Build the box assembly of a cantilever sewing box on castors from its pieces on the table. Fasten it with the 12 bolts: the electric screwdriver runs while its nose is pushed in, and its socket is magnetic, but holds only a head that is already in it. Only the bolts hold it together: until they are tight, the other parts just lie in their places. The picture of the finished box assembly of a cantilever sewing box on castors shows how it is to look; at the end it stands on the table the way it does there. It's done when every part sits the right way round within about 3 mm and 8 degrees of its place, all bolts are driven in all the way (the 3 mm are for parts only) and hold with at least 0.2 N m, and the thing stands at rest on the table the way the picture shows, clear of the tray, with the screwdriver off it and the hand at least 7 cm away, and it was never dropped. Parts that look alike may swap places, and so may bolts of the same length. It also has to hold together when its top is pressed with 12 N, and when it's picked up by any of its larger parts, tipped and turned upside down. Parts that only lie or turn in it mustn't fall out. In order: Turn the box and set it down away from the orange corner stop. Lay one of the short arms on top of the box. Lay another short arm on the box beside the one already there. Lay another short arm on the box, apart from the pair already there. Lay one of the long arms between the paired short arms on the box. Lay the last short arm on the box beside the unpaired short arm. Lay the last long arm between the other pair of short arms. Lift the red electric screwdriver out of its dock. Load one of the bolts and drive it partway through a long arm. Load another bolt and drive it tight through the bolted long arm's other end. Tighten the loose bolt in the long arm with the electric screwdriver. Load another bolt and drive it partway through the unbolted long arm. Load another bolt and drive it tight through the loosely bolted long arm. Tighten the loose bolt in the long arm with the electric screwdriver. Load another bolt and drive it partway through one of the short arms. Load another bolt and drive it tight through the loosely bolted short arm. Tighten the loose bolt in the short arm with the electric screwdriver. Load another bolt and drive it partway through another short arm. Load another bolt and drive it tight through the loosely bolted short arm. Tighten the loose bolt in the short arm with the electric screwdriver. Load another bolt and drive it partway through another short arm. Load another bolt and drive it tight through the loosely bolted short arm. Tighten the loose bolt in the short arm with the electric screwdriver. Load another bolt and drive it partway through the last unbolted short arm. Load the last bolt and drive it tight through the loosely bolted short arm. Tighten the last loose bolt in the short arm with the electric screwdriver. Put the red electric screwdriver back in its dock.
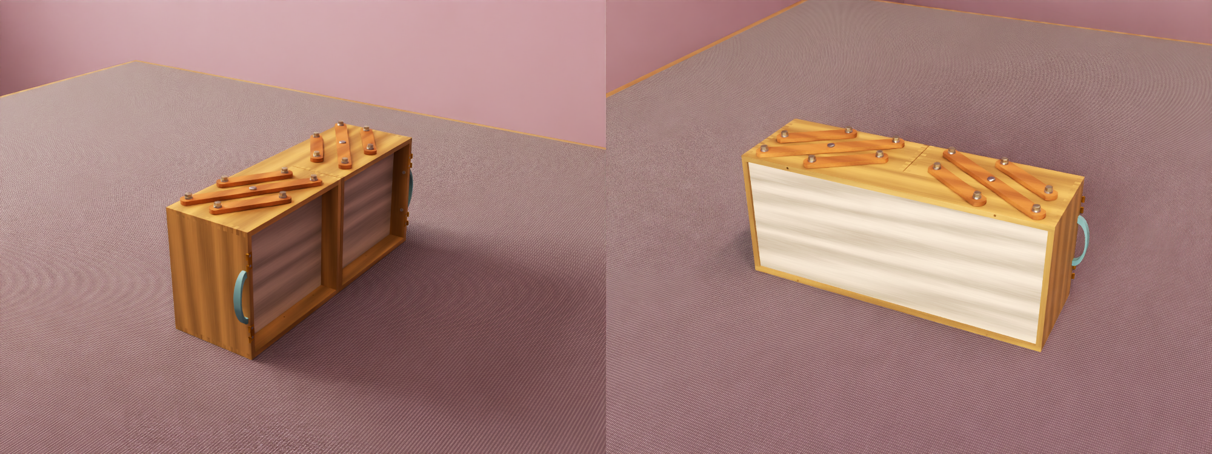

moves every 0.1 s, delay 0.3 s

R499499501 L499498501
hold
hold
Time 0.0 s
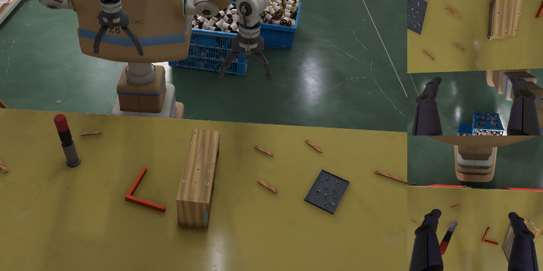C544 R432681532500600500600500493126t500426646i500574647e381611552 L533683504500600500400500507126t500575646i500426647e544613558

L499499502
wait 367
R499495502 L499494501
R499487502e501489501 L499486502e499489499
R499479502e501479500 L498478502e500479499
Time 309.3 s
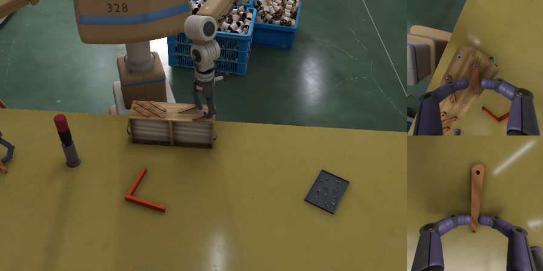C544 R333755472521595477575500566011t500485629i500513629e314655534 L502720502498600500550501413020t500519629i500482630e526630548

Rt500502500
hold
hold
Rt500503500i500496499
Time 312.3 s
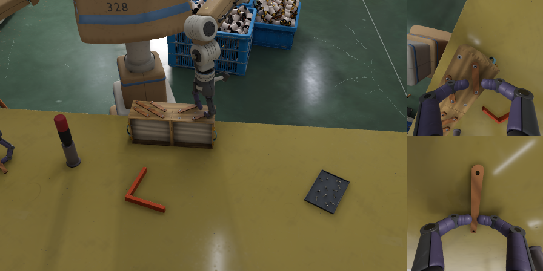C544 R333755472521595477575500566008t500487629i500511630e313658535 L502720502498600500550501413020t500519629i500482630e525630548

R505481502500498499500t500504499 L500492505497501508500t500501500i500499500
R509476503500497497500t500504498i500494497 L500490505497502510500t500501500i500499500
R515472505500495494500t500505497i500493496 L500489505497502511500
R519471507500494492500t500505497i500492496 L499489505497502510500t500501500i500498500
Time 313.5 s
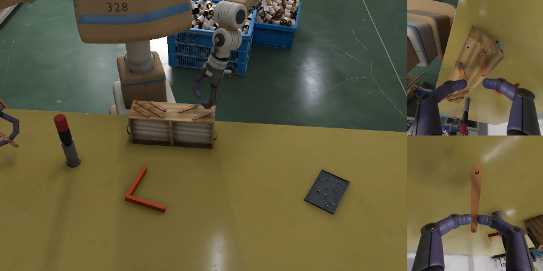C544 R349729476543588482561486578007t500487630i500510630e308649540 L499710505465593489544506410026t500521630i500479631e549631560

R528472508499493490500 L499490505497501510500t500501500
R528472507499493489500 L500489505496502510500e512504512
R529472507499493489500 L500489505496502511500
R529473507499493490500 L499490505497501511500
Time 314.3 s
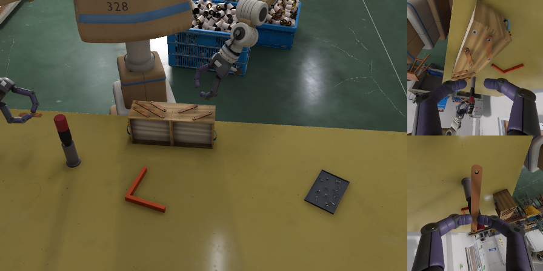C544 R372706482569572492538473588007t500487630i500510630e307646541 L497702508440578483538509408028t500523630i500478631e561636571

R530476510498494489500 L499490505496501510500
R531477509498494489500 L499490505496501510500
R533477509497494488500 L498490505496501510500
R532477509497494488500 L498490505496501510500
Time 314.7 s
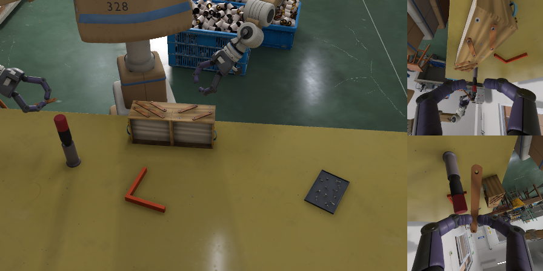C544 R385696486580560497525470592007t500487630i500510630e307646541 L496698509429568480535509407028t500523630i500478631e565639576

R532478510497495489500 L498490505496501510500
R534480512497495489500 L498490505496501511500
R535482511497495488500 L498489504496501511500
R536483510497495488500e509508488 L498489503496501510500
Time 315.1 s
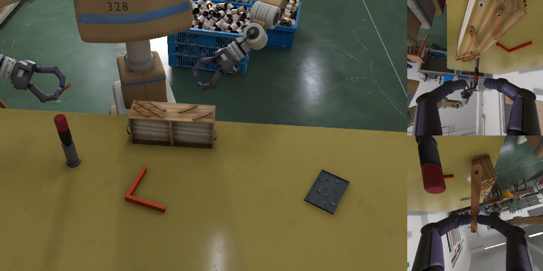C544 R398686490589546503512471595007t500487630i500510630e308648539 L495694510421556477532508406028t500523630i500478631e568643581

R535485509497496489500 L498490503495501510500
R535486510497496489500 L498490504495501510500
R536487511497496488500 L497490505496501510500e502507506
R535488510497496488500 L497491505496500510500
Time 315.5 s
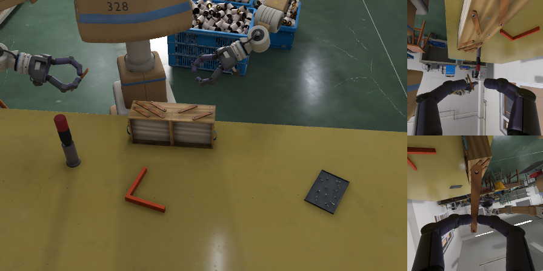C544 R413679494594532509500473596007t500487630i500510630e311651536 L493690511413543476530506405028t500523630i500478631e570647585

R535489510497497488500 L498491505496500510500
R537490511497497488500 L498490505496500510500
R538492511497497488500 L498490505496500510500
R539493510497497488500 L498490505495501511500
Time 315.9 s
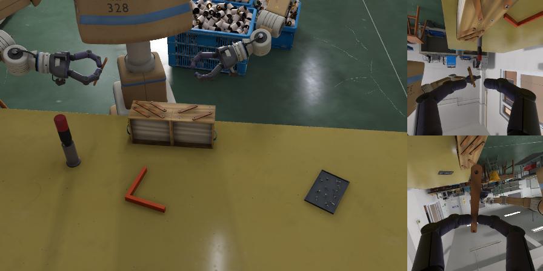C544 R428673498598517514490478597007t500487630i500510630e317656530 L492686513408529474528504404028t500523630i500478631e571651588

R537495510497498488500 L497490504495501510500
R537496510497498488500 L496491503496500509500
R538498511497498488500 L493492502497500508500
R538500511497498488500e538520491 L490493500497500507500
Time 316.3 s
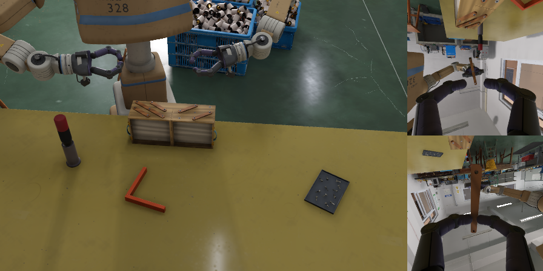C544 R444670503598501518482484597007t500487630i500510630e326665524 L491682514405514473527502404028t500523630i500478631e572655591

R538503510497499488500 L486495499
R537505510497499489500 L482497498
R532506510497499490500 L481499498
R525504508498499492500 L484499497
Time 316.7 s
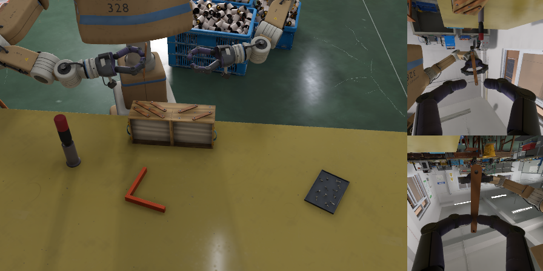C544 R460669507596485522476491597007t500487630i500510630e340674520 L489679514404502473527500404028t500523630i500478631e571659591

R517503506498500494500 L487499498
R509502504499500497500 L491499499
R503501503
hold
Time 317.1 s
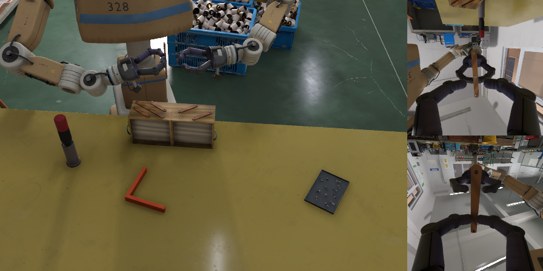C544 R474671511592472525473499596007t500487630i500510630e355682520 L482678513404501473527500404028t500523630i500478631e569661588

L499499501
hold
hold
hold
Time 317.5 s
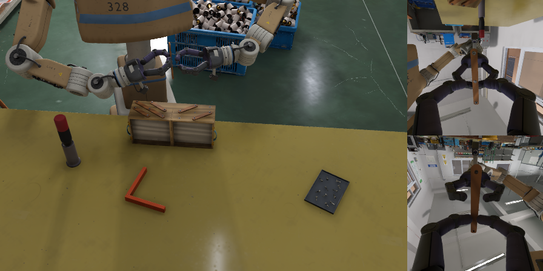C544 R477672512592469525473500596007t500487630i500510630e359683520 L480678512404501473527500404028t500523630i500478631e568661587

hold
hold
hold
Rt500506497
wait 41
Ri500492496
hold
L498498501
L497497500
L495497500500501499500t500499500i500501499
L494496500500502498500
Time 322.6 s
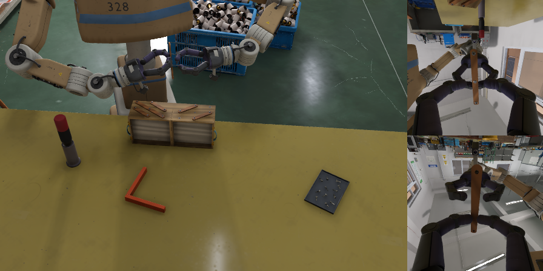C544 R477672512592469525473500596007t500487630i500510631e359683520 L480679512404501473527500404028t500523630i500478631e568661587

L492496499500502497500t500498500i500502499
L490497499t500497499i500505498
L489499499
L489499499t500498499i500505499
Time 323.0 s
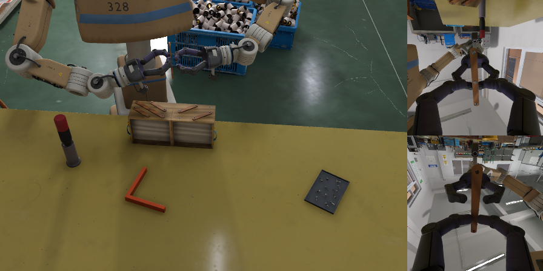C544 R477672512592469525473500596007t500487630i500511631e359683520 L479678512403502474526500403027t500522630i500478630e567661585

L490499499t500498499
L493498500
L496498501t500497500i500502500
Lt500500502i500498502
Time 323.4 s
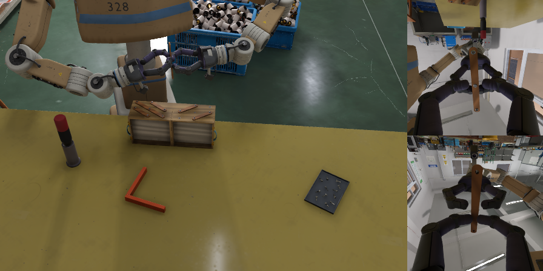C544 R477672512592469525473500596007t500487630i500511631e359683520 L475678511403504475525499403020t500520629i500483629e566661583

hold
Lt500501501i500499501
Lt500499500
Lt500497500i500503500
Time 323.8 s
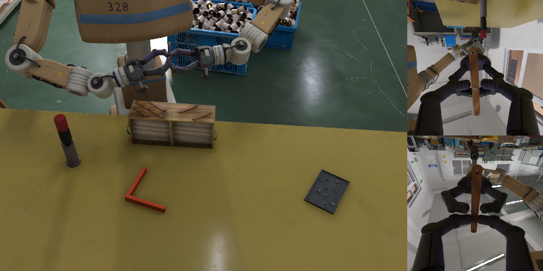C544 R476672512592469525473500596007t500487630i500511631e359683520 L473677511403504475525499403017t500518630i500484630e565661582

Lt500498499i500503499
Lt500497498i500505498
Lt500497498i500505498
Lt500498499i500503499
Lt500498500i500502499
Li500502499
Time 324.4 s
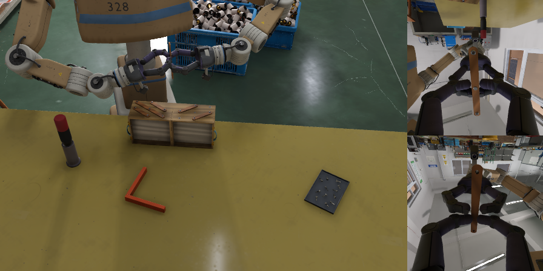C544 R476672512592469525473500596007t500487630i500511631e359683520 L473677511403504475525499403013t500516629i500486630e565661582

Lt500498500i500503499
Lt500497499
Li500504499
hold
hold
hold
hold
Li500504498
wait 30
Rt500505497
hold
hold
Lt500497499
hold
hold
hold
hold
hold
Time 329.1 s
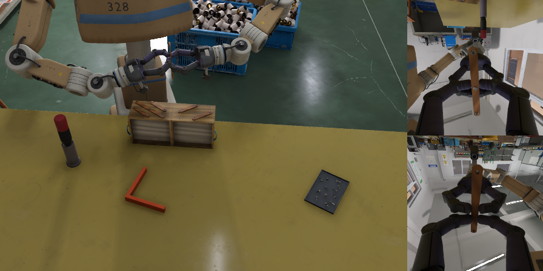C544 R476672512592469525473500596007t500488630i500511631e359683520 L473677511403504475525499403008t500513629i500488630e565661582

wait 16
Rt500504498i500494497
Rt500501499i500498499
Rt500499500i500501500
Rt500497500i500503500
hold
Rt500499500i500503500 Li500504499
Rt500496500i500506500
Rt500496500
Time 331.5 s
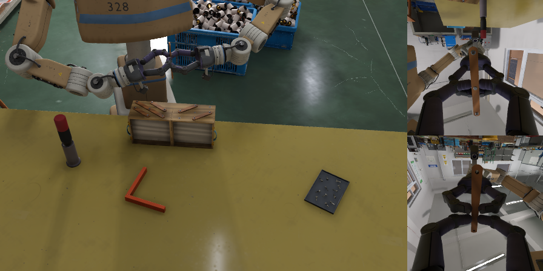C544 R476672512592469525473500596010t500486630i500512631e359683520 L473677511403504475525499403008t500513629i500488630e565661582

Li500505498
hold
hold
hold
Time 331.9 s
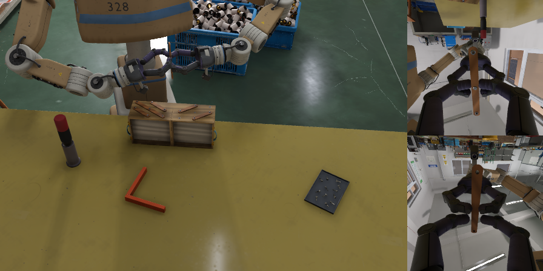C544 R476672512592469525473500596019t500482630i500517631e359683520 L473677511403504475525499403008t500513629i500488630e565661582

Rt500498500i500502500
R496499500
R492500499t500498500i500502500 L499499501
R487503498 L500500501501500499500
R483505497 L500501501501500498500
R479506496 L502502501502500495500
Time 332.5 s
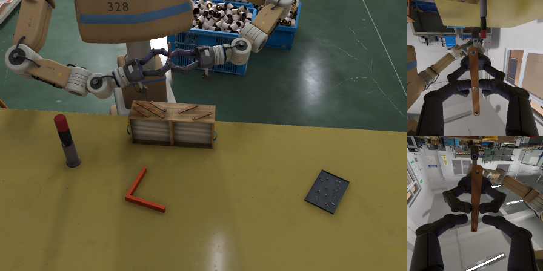C544 R476672511592469525473500596024t500479630i500520631e358683520 L473678511403504475525499403008t500513629i500488630e565661582

R478505496 L503503501503500493500
R481504496 L504505500504500492500
R486503497 L504506500504500490500
R492501499 L505506500504500489500
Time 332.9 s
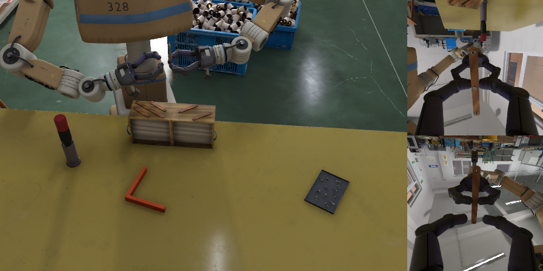C544 R469674510592470525474500596025t500479630i500520631e353683521 L474679511403509475525501403008t500513629i500488630e566660582

L506506500504500489500
L505507500504499489500
L505506499504499489500
L505506499505499489500
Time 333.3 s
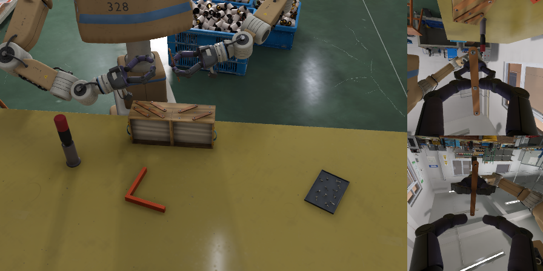C544 R464676508592469525473500596025t500479630i500520631e349683522 L476682510406523476525503403008t500513629i500488630e567655581

R499499501 L505506500505500489500
L505506500504500489500
L505506500504499489500
L504507500504499489500
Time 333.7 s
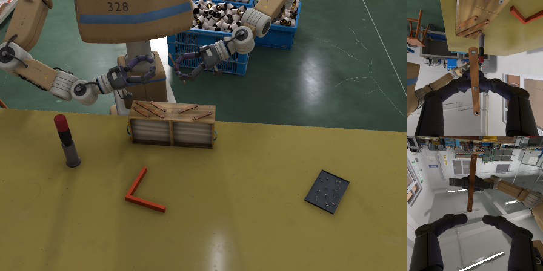C544 R464676508592469525473500596025t500479630i500520631e349683522 L479686510411538477527506404008t500513629i500488630e566649579

L503507500504499489500
L504507500504499489500
L504507500504499489500
L505507499504499489500
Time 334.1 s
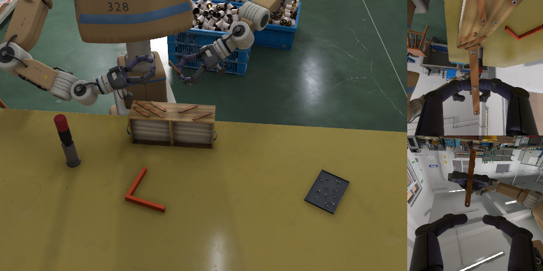C544 R464676508592469525473500596025t500479630i500520631e349683522 L481690509418553479529508405008t500513629i500488630e565644576

L504506499504499489500
L505507499504498489500
L504507500504498489500
L504507500504499489500
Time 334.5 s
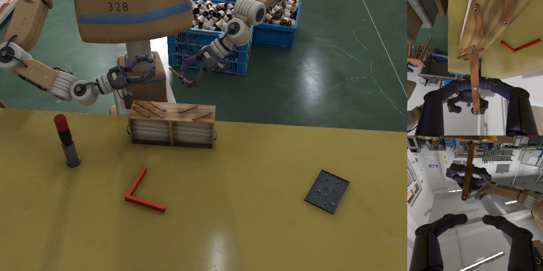C544 R464676508592469525473500596025t500479630i500520631e349683522 L484693509427566482532509406008t500513629i500488630e562639572

L504507501504499489500
L505507500504498489500
L505507500503498489500
L505507500503499489500i500505497
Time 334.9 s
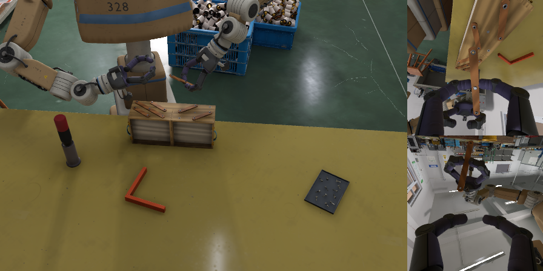C544 R464676508592469525473500596025t500479630i500520631e349683522 L486697508438577485535509407008t500513629i500488630e558635568

L504507500504499488500
L504507499504498488500
L504507500503498489500
L504507500503498489500i500505498
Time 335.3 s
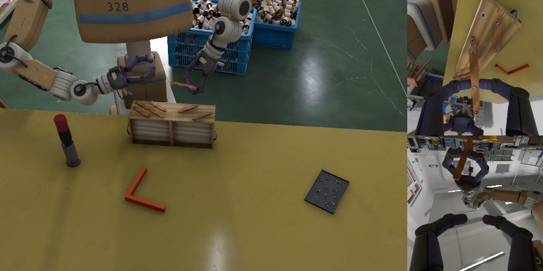C544 R464676508592469525473500596025t500479630i500520631e349683522 L489701508451586488538509408008t500513629i500488630e553631564

L504508500503498489500
L504508500503498489500
L505508501503498489500
L504507500503498489500e477492489
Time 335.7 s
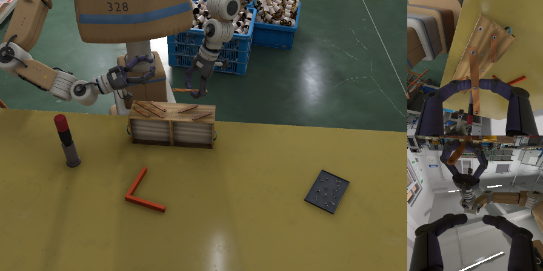C544 R464676508592469525473500596025t500479630i500520631e349683522 L491705507466594492543507410008t500513629i500488630e546628559

L505507500503498489500
L504507500502499489500
L504508501502498489500
L504508500502498490500
